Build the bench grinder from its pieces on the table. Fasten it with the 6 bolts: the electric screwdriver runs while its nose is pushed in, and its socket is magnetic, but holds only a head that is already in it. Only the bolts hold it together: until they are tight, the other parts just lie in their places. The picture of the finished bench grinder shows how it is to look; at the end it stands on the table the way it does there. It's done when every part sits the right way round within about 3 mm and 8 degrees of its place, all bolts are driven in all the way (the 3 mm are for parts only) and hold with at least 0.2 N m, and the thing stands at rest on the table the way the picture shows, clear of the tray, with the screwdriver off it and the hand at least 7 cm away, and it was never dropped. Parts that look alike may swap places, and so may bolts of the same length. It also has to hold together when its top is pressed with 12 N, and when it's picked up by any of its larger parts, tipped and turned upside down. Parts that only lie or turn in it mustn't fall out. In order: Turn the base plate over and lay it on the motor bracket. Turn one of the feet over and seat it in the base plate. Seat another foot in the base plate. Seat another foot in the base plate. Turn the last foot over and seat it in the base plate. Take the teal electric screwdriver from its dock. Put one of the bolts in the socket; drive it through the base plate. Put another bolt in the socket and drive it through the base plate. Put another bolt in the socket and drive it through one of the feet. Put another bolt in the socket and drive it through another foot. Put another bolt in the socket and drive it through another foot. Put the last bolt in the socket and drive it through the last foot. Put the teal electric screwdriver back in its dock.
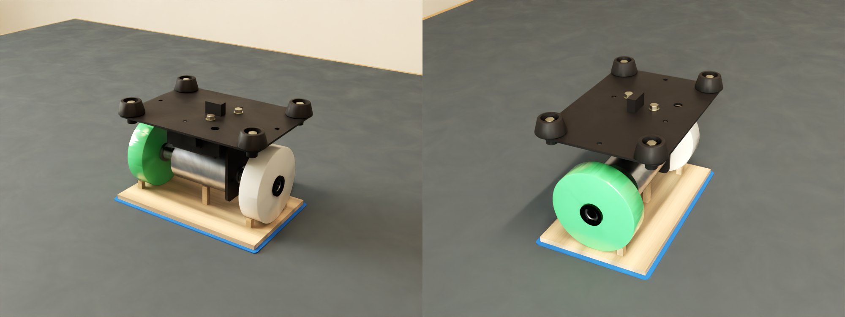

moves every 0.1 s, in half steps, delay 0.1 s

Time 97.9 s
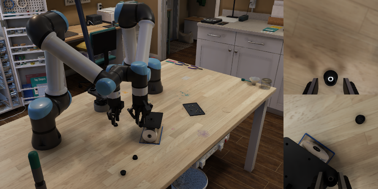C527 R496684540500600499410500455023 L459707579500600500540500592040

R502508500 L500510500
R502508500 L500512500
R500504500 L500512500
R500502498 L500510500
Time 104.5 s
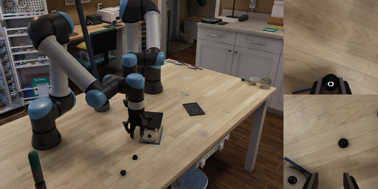C527 R491692518500600500410500455040 L485685575499600499540501592022

R487560445 L585472489
R492556464 L569496490
R497544481 L540518493
R499530494 L514528499
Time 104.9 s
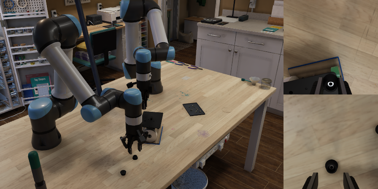C527 R489704507500600500410500455040 L501680573499600499539501592022

R500516500 L502520500
hold
hold
hold
hold
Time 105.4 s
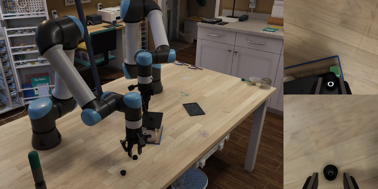C527 R489707507500600500410500455040 L502684573500600500540500592022

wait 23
R500502500 L500502500
R500508498 L500508500
R500512498 L500510500
R500514500 L500508500
R500512500 L500504500
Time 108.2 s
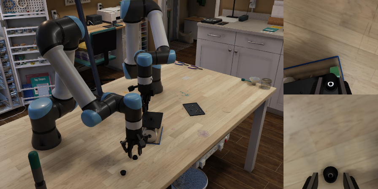C527 R489709507500600500410500455040 L502685573500600500540500592022

L500502500
R500502500 L500502500
R500502500
R500502500500500500460
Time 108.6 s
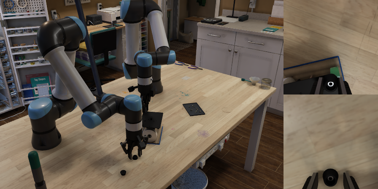C527 R489710507500600500410500455040 L502686573500600500540500592022

hold
hold
hold
hold
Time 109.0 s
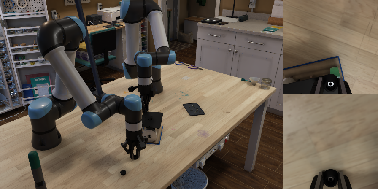C527 R489711507500600500410500455023 L502686573500600500540500592022

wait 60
L500500500500500500514
L500500500500500500504
hold
hold
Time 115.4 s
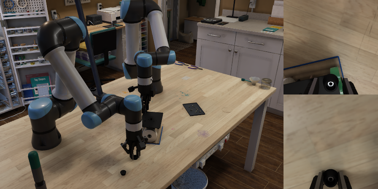C527 R489711507500600500410500455023 L502686573500600500540500592035

L500500500500500500513
hold
hold
hold
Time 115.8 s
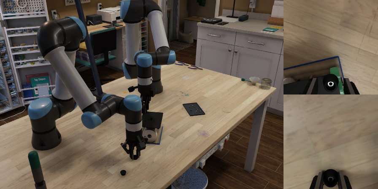C527 R489711507500600500410500455023 L502686573500600500540500592039

R500498500 L500498500
R500486500 L500488500
R502470502 L502474500
R510446510 L513456506
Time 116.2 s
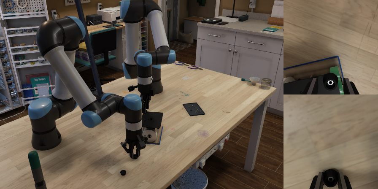C527 R489709507500600500410500455023 L502684573500600500540500592040

R523428520 L530444513
R540426536 L556456526
R556436553502500498500 L577478536
R564442562 L590488542
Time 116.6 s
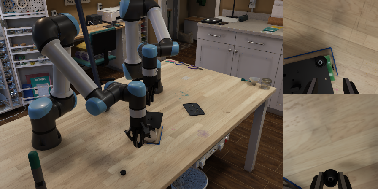C527 R495695513500600499410500455023 L511675577500600499540501592040

R564446564502500498500 L590488540
R565446566 L590490540
R564450564502500498500 L588490540
R557470557 L590490540
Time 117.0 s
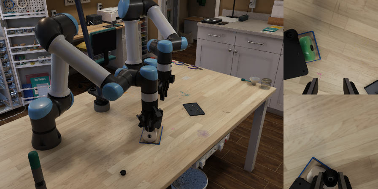C527 R509682527501600500410501455023 L530672586500600499540501592040

R549496547 L591488538
R529518530502500498500 L592490541
R512526512 L590488540
R502520500 L584490539
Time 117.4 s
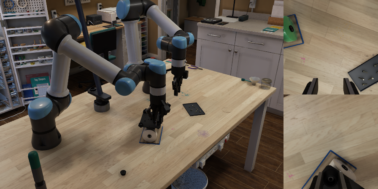C527 R518682536502600501410502456023 L550670595500600499540501592040

L575490534
L557492524
L534494514
L517498507
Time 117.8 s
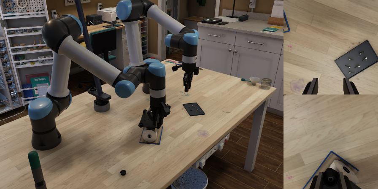C527 R518684536502600501410503456023 L564668602500600499540501592040

hold
hold
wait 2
R500500502
hold
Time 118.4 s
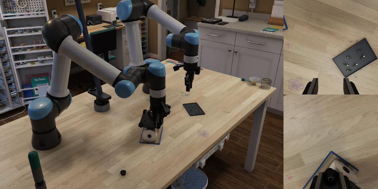C527 R518684535502600501410503456023 L565668602500600500540500592040

R500500500
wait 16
R500502500
R500506502
R500508502
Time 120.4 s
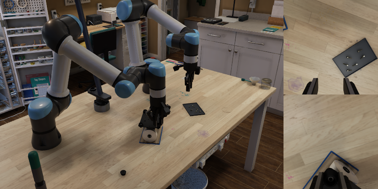C527 R518684536502600501410503456023 L565668602500600500540500592040

R502506500
R502504500
R500502500
hold
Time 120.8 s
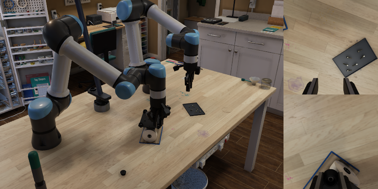C527 R518686536502600501410502456023 L565668602500600500540500592040

R500500500
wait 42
R500500500500500500515
R500500500500500500504
R500500500500500500514
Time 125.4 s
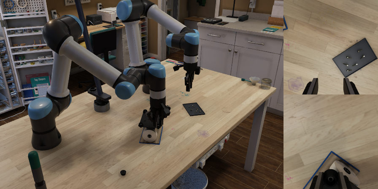C527 R518686536502600501410503456038 L565668602500600500540500592040

hold
hold
hold
hold
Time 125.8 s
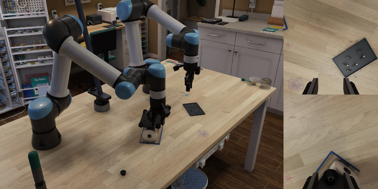C527 R518686536502600501410503456040 L565668602500600500540500592040

R500488500
R500474498
R489464484498498500500
R470468464500494500500
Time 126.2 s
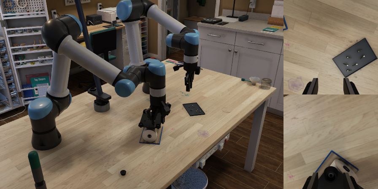C527 R518682535502600501411503455040 L565668602500600500540500592040

R455488443500492500500
R446516427500490502500
R439534420500490502500
R439536420498490502500
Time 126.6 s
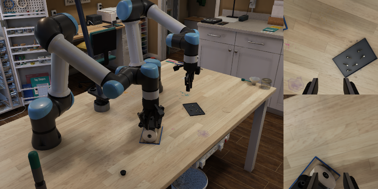C527 R508682522502600501414502450040 L565668602500600500540500592040

R439538420498488502500
R439538418498488502500
R441536419498490502500
R439538418497490504500
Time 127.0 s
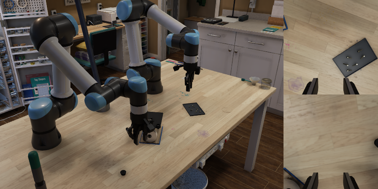C527 R495690505502600501418502442040 L565668602500600499540500592040

R439538418499490504500
R437538420500490502500
R444542427498490502500
R454548439498492502500
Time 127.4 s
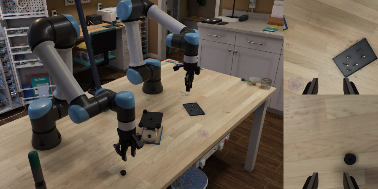C527 R481698487501600501423501436040 L565668602500600499540500592040

R472544463498494502500
R488538486 L500500500
R498522498
R500510500
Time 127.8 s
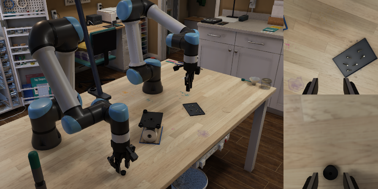C527 R476707480500600501425500433040 L565668602500600500540500592040

hold
hold
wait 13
R500502500
R500506500
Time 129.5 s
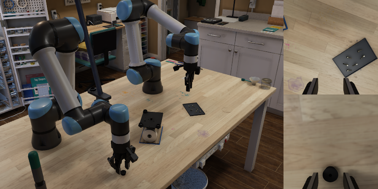C527 R476707480500600500425500434040 L565668602500600500540500592040

R500512500
R500514500
R500512500
R500508500
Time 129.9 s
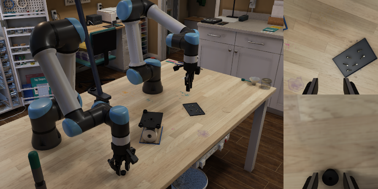C527 R476710480500600500425500434040 L565668602500600500540500592040

R500504500
R500502500
R500502500500500500460
hold
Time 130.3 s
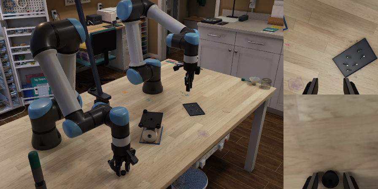C527 R476711480500600500425500434040 L565668602500600500540500592040

hold
hold
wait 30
R500490500 L496498497498500500500
R500476502 L489498492492498499500
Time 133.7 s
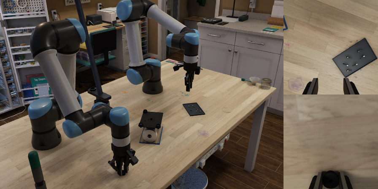C527 R476711480500600500425500434025 L565668602500600499540500592040

R503454507504500501500 L481496482484498497500
R507436516511500504500 L470496474476498498500
R516432525521500506500 L461494469470496497500
R524450539529500509500 L455494466467496494500
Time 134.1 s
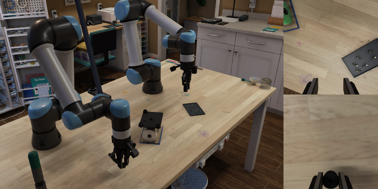C527 R478698484498600508425504434025 L559666597503599483538514592040

R528464546535500510500 L451492465465496494500
R530466548537500511500 L449492465464496496500
R528466548539500511500 L452492463464496496500
R528466548539500511500 L454492461462494495500
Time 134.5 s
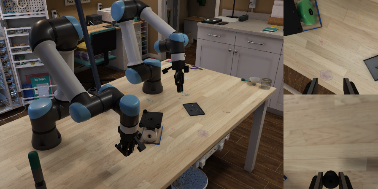C527 R483691492491596528425512435025 L550665590507592463536532587040

R530468548539500511500 L454492461462494495500
R530466548539500511500 L454492463463496493500
R530466548539500511500 L452492463463496493500
R528468548537500511500 L454492463462496495500
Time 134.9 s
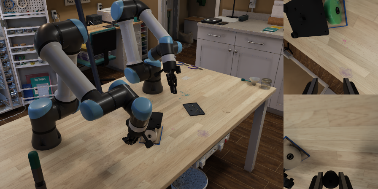C527 R489683502484584552423523440025 L540663582514579440535553578040

R528468548537500511500 L454494463462496495500
R528466548539500511500 L454492463464496496500
R528466548539500511500 L452492461462496495500
R528466546539500511500 L452492461462498495500
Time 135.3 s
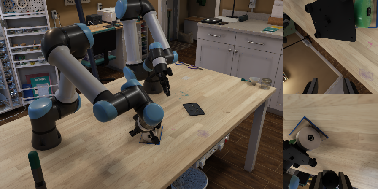C527 R495676513478567571421531447025 L530661574519560422535570563040

R529468544539500511500 L454492463463498493500
R528468546539500511500 L456492464463496493500
R528466546539500511500 L454492463462496495500
R528466546539500511500 L454490463462496495500
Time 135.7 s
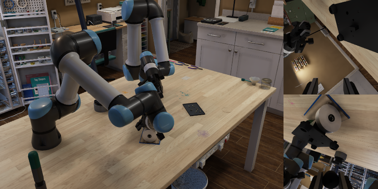C527 R501668522474544586419538456025 L520659566524538410537582544040

R530466546539500511500 L454490463462496495500
R531466544539502511500 L454492463462496495500
R528468539537502511500 L460494460465498494500
R526472539535500510500 L468496454468498494500
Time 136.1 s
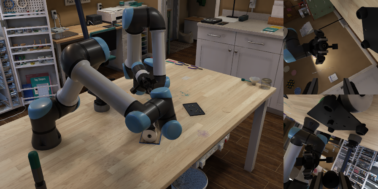C527 R507660532472519594415541466025 L510657559527513405539589523040

R521478530527500509500 L481496456478498496500
R515486521519500507500 L496500465
R506494511511500504500 L504500476
R503498505
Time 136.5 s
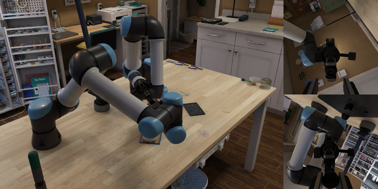C527 R511656538471502596413542473025 L507656550529500404540591512040

hold
R500500500
hold
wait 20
L502500490
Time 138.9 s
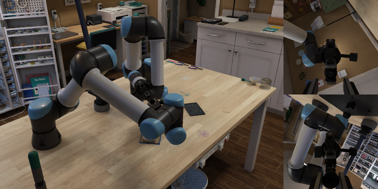C527 R511656538471500596413542473025 L508656550529500404541591512040

L505500481
L508500477
L506500477
L506500479
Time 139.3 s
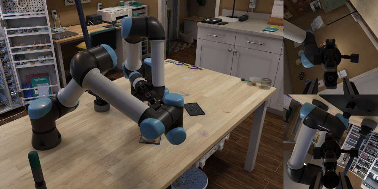C527 R511656538471500596413542473025 L509656546529500404541591512040

L505500485
L501500492
L500502498
hold
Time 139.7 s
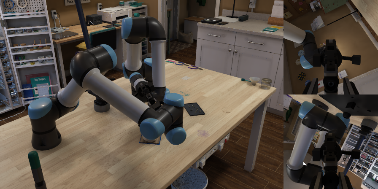C527 R511656538471500596413542473025 L510656543529500404541591512040

L500500500500500500460
hold
hold
hold
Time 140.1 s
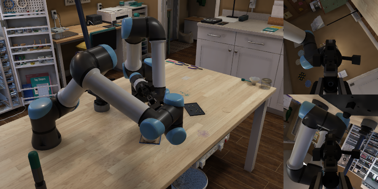C527 R511656538471500596413542473025 L510656543529500404541591512022

hold
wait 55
R500500500500500500515
hold
hold
